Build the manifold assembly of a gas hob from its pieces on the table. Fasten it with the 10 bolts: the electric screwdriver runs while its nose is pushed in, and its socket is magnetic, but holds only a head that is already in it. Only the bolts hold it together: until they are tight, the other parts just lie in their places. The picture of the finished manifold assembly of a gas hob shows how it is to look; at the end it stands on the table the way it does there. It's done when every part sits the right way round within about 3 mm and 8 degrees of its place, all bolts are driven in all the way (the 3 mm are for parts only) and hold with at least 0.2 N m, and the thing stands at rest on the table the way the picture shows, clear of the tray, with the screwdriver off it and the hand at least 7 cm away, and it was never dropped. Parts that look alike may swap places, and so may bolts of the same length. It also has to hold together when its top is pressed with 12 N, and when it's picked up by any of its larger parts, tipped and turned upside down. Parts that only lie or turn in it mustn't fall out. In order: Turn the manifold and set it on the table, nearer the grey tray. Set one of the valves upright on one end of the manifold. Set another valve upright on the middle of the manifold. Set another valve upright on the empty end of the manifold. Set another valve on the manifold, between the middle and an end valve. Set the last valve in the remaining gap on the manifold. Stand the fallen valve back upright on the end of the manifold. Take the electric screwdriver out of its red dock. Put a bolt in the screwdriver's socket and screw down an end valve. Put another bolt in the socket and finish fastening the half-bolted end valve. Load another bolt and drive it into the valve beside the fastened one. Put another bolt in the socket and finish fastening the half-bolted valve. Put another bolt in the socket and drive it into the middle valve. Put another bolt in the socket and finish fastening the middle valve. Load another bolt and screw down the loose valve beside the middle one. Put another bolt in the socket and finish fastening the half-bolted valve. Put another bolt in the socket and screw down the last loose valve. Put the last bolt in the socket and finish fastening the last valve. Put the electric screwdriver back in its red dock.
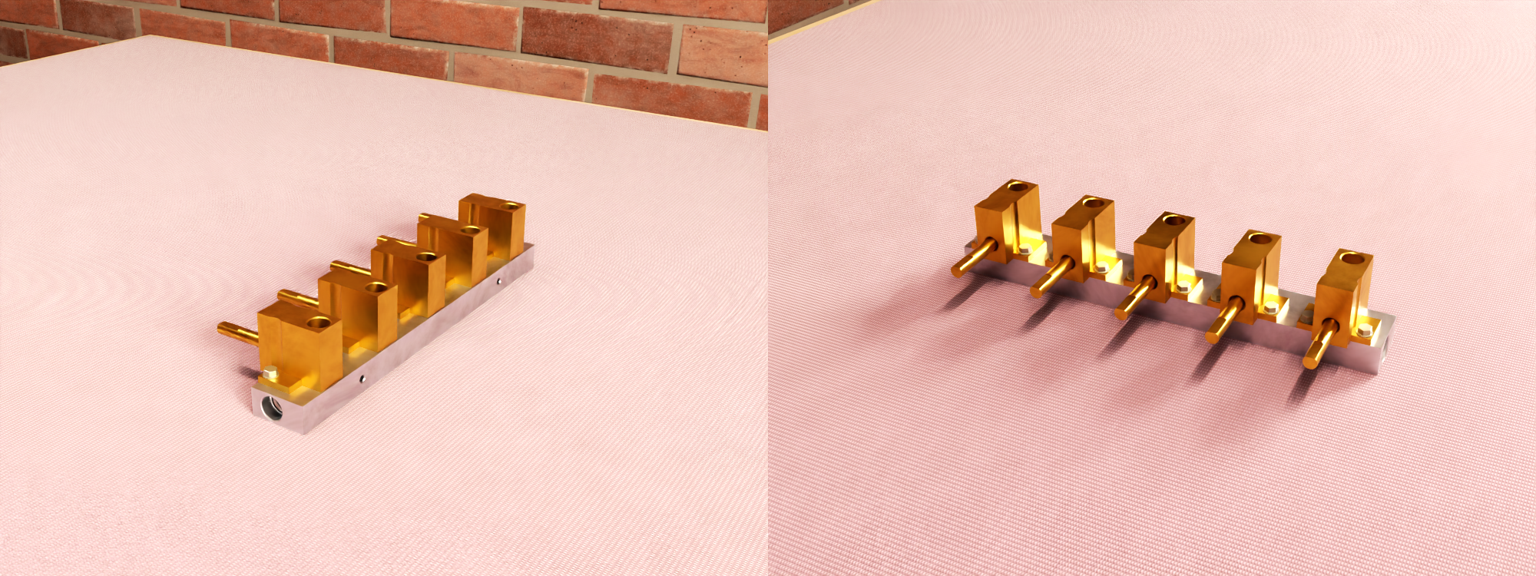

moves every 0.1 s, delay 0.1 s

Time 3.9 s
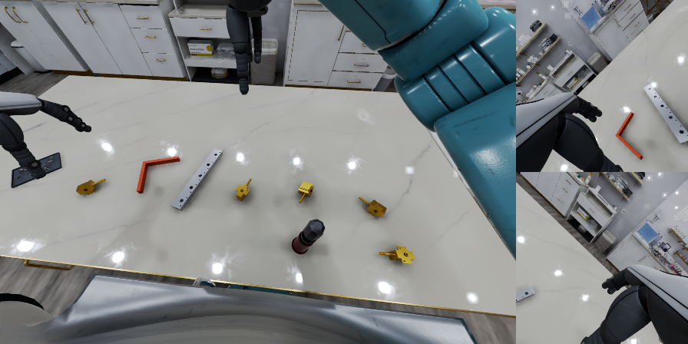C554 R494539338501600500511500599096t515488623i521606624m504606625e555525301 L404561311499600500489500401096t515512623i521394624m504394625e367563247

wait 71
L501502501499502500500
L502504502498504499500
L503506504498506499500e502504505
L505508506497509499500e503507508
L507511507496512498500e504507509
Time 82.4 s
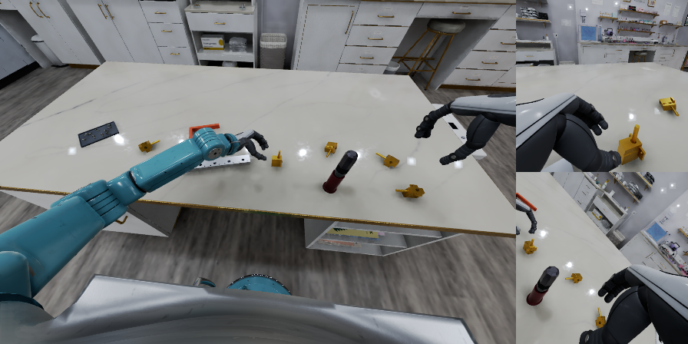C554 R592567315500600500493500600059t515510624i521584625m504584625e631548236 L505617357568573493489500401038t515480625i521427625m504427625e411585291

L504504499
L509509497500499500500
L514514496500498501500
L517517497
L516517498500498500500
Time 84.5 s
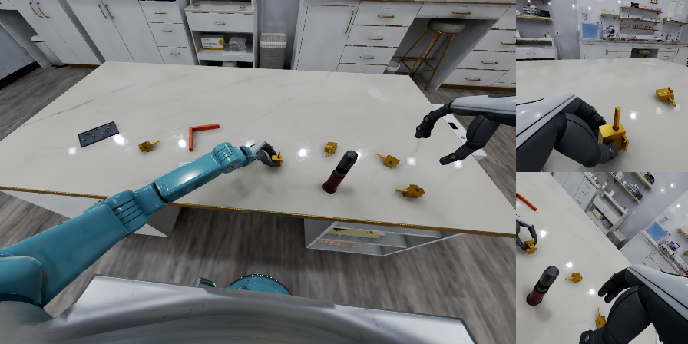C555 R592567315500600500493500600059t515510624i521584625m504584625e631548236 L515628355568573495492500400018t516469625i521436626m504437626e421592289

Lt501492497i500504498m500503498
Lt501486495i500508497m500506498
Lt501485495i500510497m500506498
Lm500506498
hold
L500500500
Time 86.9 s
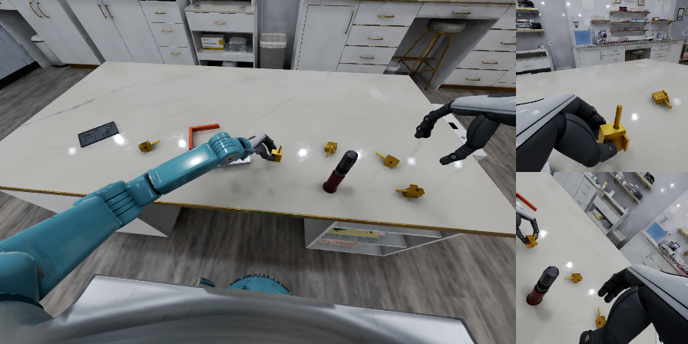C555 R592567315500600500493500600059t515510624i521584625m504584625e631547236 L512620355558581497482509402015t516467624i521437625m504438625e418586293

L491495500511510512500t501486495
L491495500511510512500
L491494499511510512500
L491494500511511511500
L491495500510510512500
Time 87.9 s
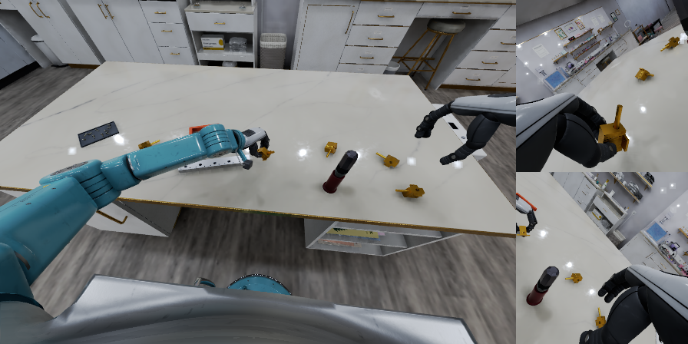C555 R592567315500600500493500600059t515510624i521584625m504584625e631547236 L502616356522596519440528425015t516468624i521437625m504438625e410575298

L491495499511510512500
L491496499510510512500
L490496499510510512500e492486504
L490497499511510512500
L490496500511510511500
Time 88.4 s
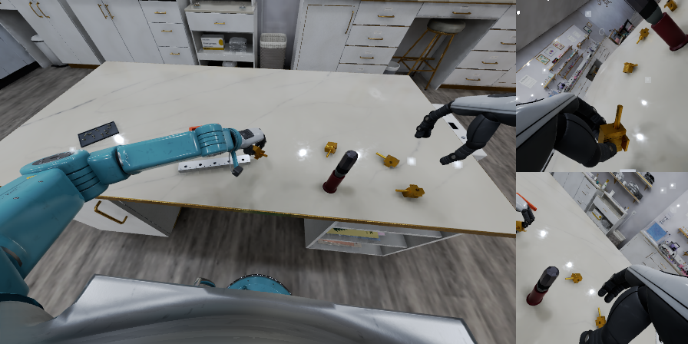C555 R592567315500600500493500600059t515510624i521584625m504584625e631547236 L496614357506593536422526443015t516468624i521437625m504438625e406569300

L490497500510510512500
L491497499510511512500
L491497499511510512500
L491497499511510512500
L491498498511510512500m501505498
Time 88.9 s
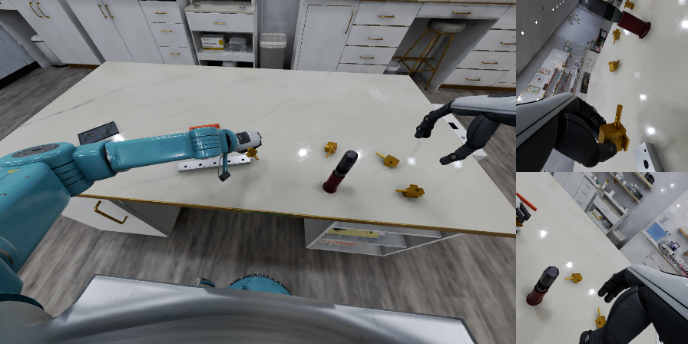C555 R592567315500600500493500600059t515510624i521584625m504584625e631547236 L491612357495584554408517464015t516467624i521437625m504438625e402565300

L490497499511510511500
L491498499510510511500
L491499499510509511500
L493503500509508510500
L495509499506506507500
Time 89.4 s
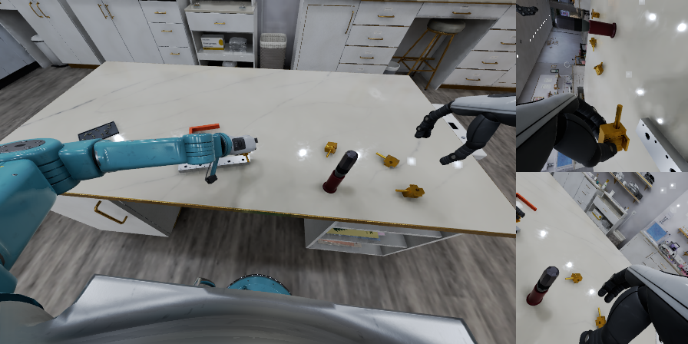C555 R592567315500600500493500600059t515510624i521584625m504584625e631547236 L486612357490571570402503482015t516467624i521437625m505438625e399562299

L496513501504504504500
L497515500502502502500
L499513501
L500510500
L500505500
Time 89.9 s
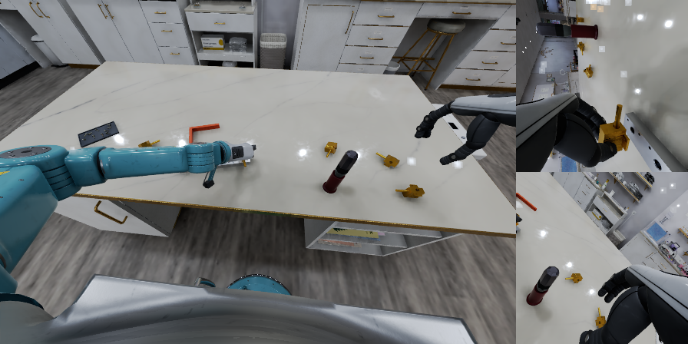C555 R592567315500600500493500600059t515510624i521584625m504584625e631547236 L484618358490568573401500486015t516467624i521437625m505438625e399565298

hold
hold
hold
hold
hold
hold
Lt500486495
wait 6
Lt500487496
L501500500500501500500
L501500500499501501500
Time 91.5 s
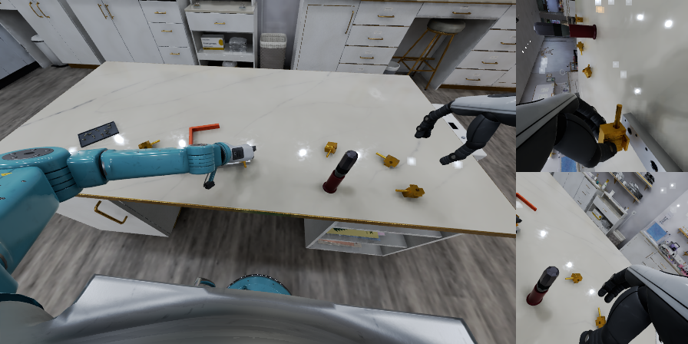C555 R592567315500600500493500600059t515510624i521584625m504584625e631547236 L484619358490568573401500486015t516467624i521437625m505438625e399566298

L501501499498502501500e501492504
L501501499497503500500
L501502498496504500500
L500502498496505501500
L500502498496504501500
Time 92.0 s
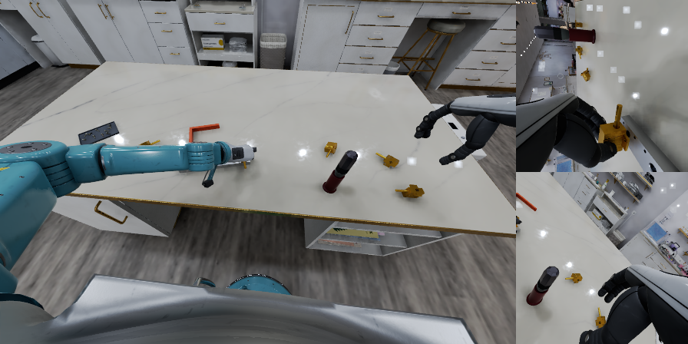C555 R592567316500600500493500600059t515510624i521584625m504584625e631548236 L485620357493571570400498491015t516467624i521437625m505438625e399562300

L500502500497502500500
L500504500498501500500
L500504500
L501504500
L501504500
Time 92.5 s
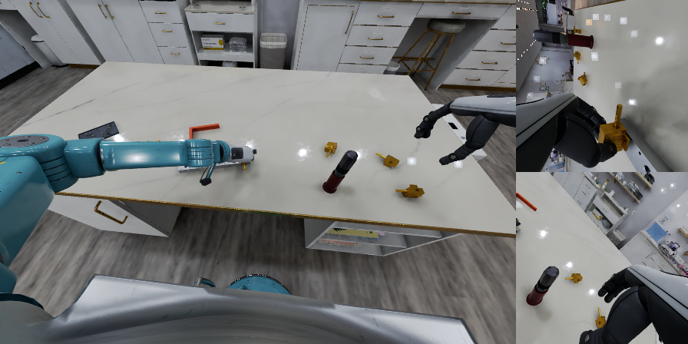C555 R592567316500600500493500600059t515510624i521584625m504584625e631548236 L485622357495573568400497495015t516467624i521437625m505438625e400561301

hold
L500499500t501486496
hold
L500499500
hold
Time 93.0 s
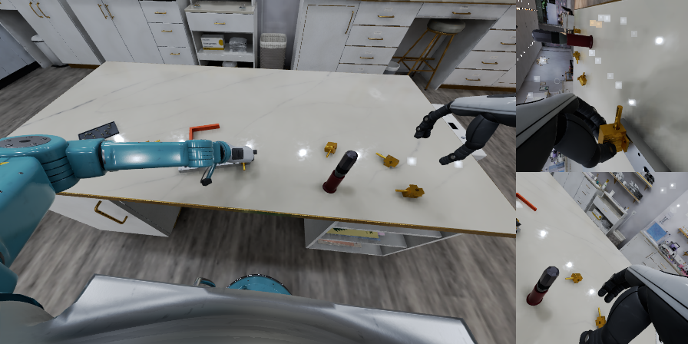C555 R592567316500600500493500600059t515510624i521584625m504584625e631548236 L485623357494574568400497495015t515468624i521438625m505438625e400561301

hold
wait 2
Lt502486495
hold
hold
Lt501486496
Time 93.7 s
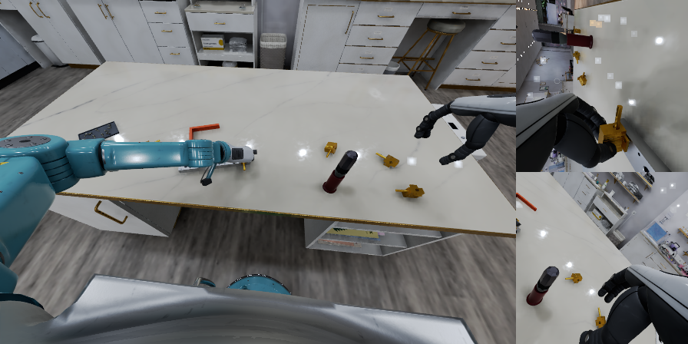C555 R592567316500600500493500600059t515510624i521584625m504584625e631548236 L485623357494574568400497495015t516468624i521438625m505438625e400561301

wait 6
Lt502486496
hold
hold
hold
L500500499
hold
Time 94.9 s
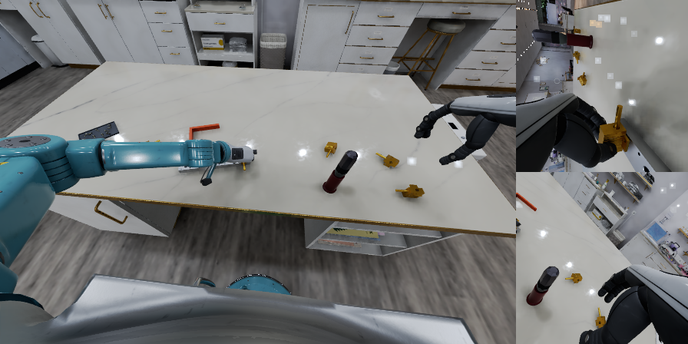C555 R592567316500600500493500600059t515510624i521584625m504584625e631548236 L485623357494573568400497495015t516468624i521438625m505438625e400561301

L499500499500500499500
L499501500500499498500
L499501500501498498500
hold
L499500499501499498500
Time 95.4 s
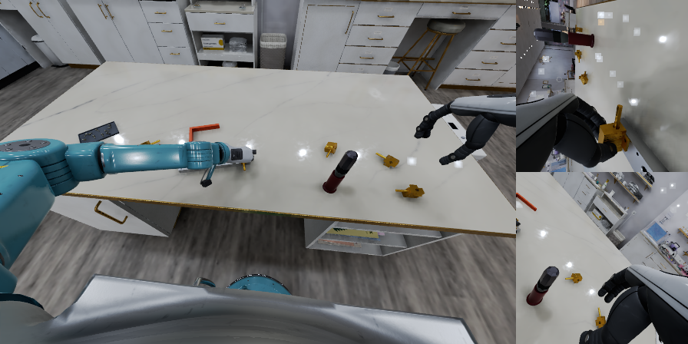C554 R592567316500600500493500600059t515510624i521584625m504584625e631548236 L485623357495573568400500493015t516468624i521438625m505438625e399563300

hold
L500500499500499499500
hold
hold
hold
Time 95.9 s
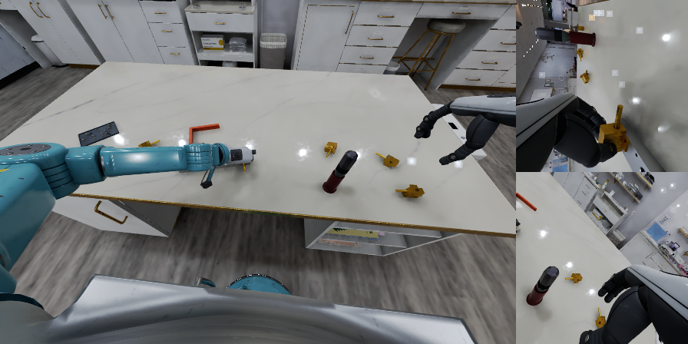C555 R592567316500600500493500600059t515510624i521584625m504584625e631548236 L485623357495573568400501492015t516468624i521438625m505438625e399564299

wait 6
L500500500
L500501500500500499500
hold
hold
L500501499
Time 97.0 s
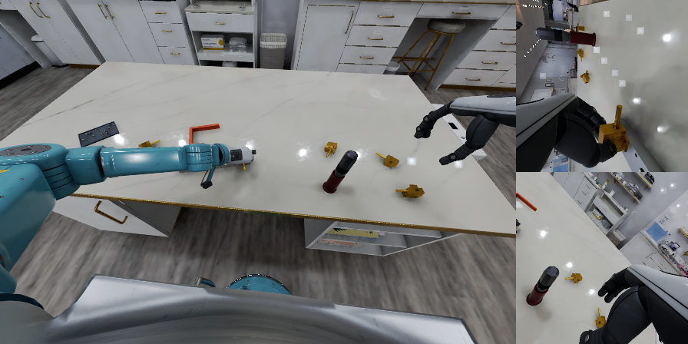C554 R592567316500600500493500600059t515510624i521584625m504584625e631548236 L485623357496573568400502492015t515468624i521438625m505438625e399564299

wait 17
L500501500t502488496i499507498m500504498
Lt501496499i500503499m500502499
Lt500501500i500499500m500499500
Lt500501500m500499500
Lt500502500i500498500m500498500
Lt500502500i500498500m500498500
Lt500505500i500495500m500495500
hold
Lt500504500
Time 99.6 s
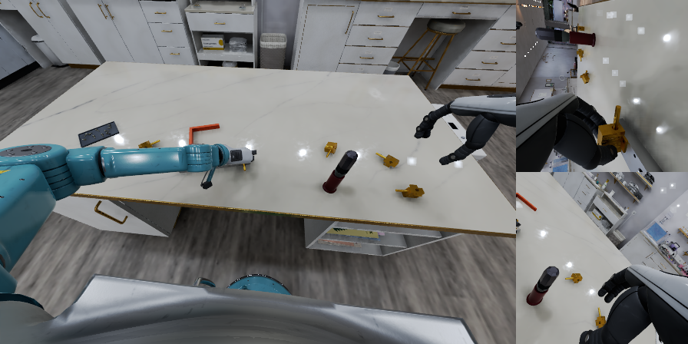C554 R592567316500600500493500600059t515510624i521584625m504584625e631548236 L485623357496573568400502492025t515473624i521433625m505433625e399564298

hold
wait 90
Rt500503500i500499500m500499500
R502503500500500499500t500506500i500495500m500495500 L500498499
R505507500500501496500 L499495498
R511516500500502492500t500504500i500495500m500495500 L500490495
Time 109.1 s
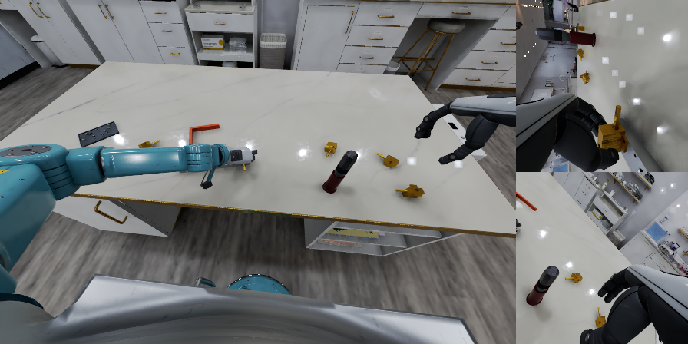C554 R592568316501600500493500600053t515513624i521581625m504581625e632547236 L485623357496573568400502492029t515475624i521431625m505431625e398564298

R517526501500503488500t501506500i500496500m500498500 L501484492
R522535503500504484500t501519497i500488498m500495499 L499478489500498500500
R525541505500504482500t502530493i500481496m501490498 L495474488498496499500t500502500i500498500m500498500
R526544506499504480500t500495501i500503501m500500501 L486472488495491496500t500507500i500493500m500492500
R526546507499505479500i500510502m500503501 L476469490493487494500t500513500i500488500m500487500
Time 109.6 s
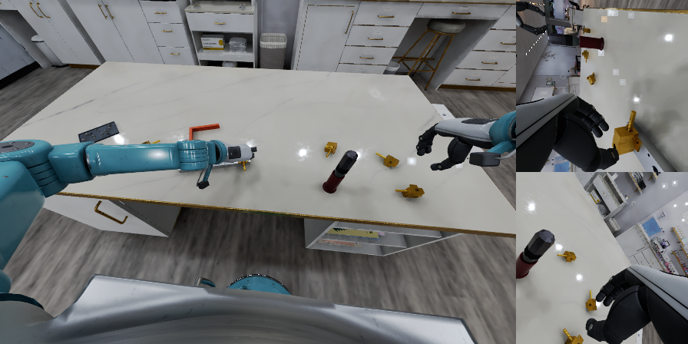C554 R604584317526596498500502600017t516537620i521565623m504572624e631550234 L483612352494574567401503488032t515476624i521430625m505430625e393559297

R526546508500505479500m500505501 L467469492491483493500t501513500i500487500m500487500
R527545509500505479500 L460468494489480491500
R526542508500504481500 L457468492487478490500e472476478
R523537505500504483500 L456469490487477491500
R517528502500503487500 L456469489487477491500t500501500
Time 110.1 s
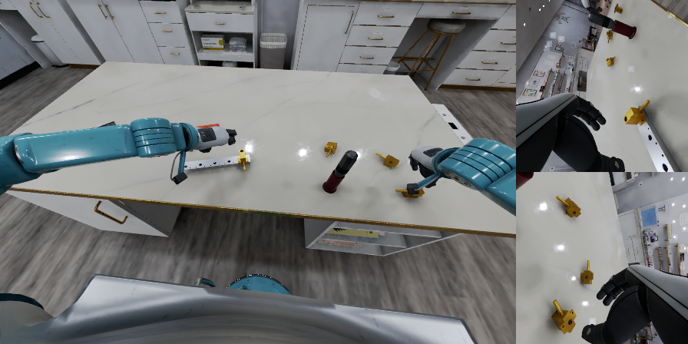C555 R619606321558581493509502600045t515517625i521577625m504577625e627564237 L464596347487587548412512453059t515490624i521416625m504416625e379548286

R511519502500502491500 L455470489488478491500
R505510501 L457470490488478490500
R502504500500500498500 L460470490487478490500
L461469491487478491500
L459468491487477491500
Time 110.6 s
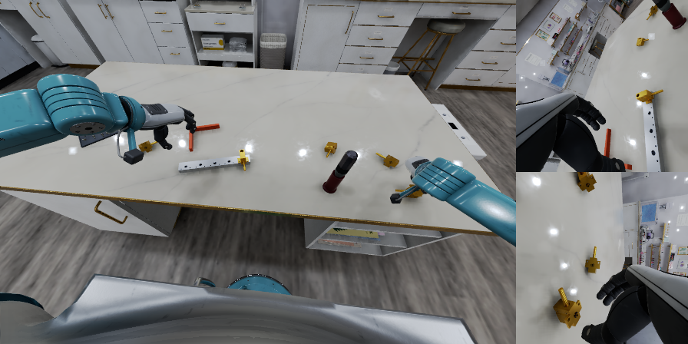C554 R624613321567574492512500599045t515517625i521577625m504577625e625567238 L441580340489597521440511420060t515491624i521415625m505416625e369539271

L461470491488479491500
L465474491490482492500
L475481493492487495500
L484488496495491497500
L492494498
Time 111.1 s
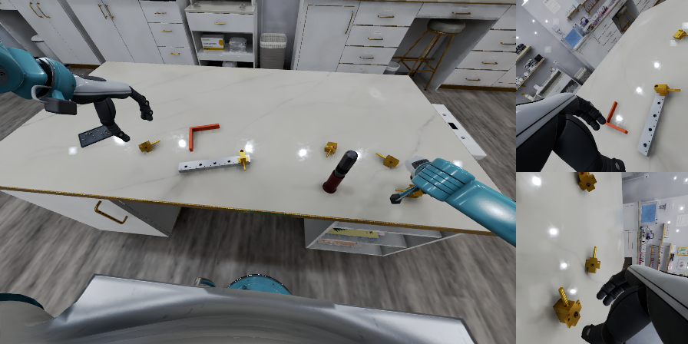C554 R624613321567574492512500599045t515517625i521577625m504577625e625567238 L424568335499600501469501405060t515491624i521415625m504416625e365535262

L497498500499498500500
hold
L500500501500500500500
L500500500
hold
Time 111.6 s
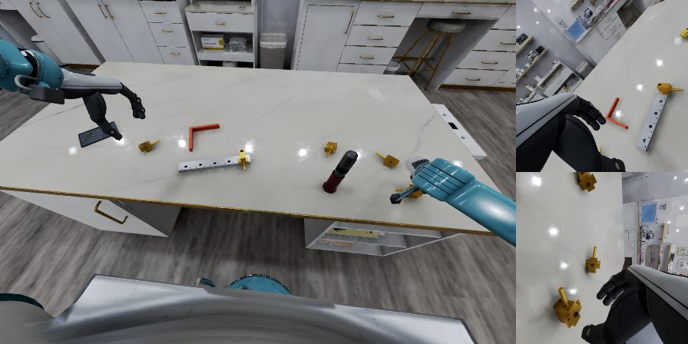C555 R624613321567574492512500599045t515517625i521577625m504577625e625567238 L423567335499600500472500404060t515491624i521415625m504416625e365535262

hold
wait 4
R500502500
R501505500
R502511501
R503516501
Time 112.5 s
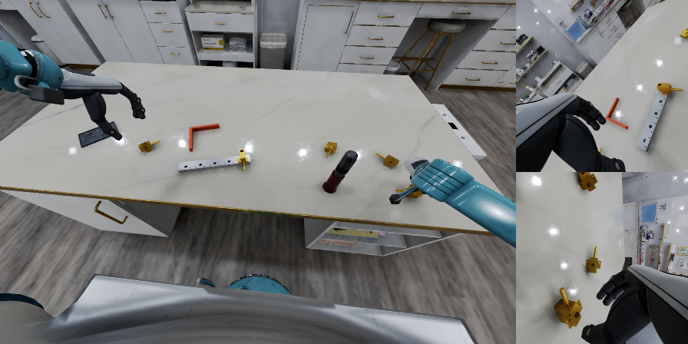C554 R624614321567574492512500599045t515517625i521577625m504577625e625568238 L423567335499600500472500404060t515491624i521415625m504416625e365535262

R504520501501499500500
R504523500
R504523499
R503520498
R504515498
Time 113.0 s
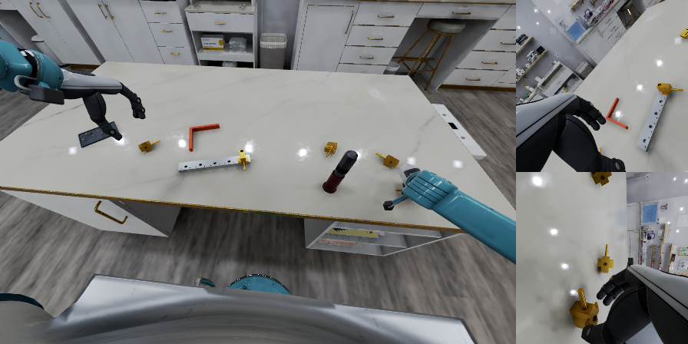C554 R626625321567574493511500599045t515517625i521577625m504577625e623572237 L423567335499600500472500404060t515491624i521415625m504416625e365535262

R505510499
R505507499
R503504499
R502502500
hold
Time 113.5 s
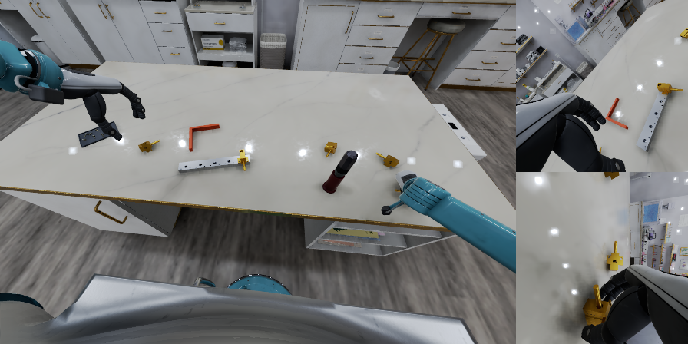C554 R628630320567574493511500599045t515517625i521577625m504577625e623572236 L423567335499600500472500404060t515491624i521415625m505416625e365535262

hold
Rt500505500i500497500m500497500
Rt500507500i500495500m500495500
Ri500495500m500495500
Rt500505500i500495500m500495500
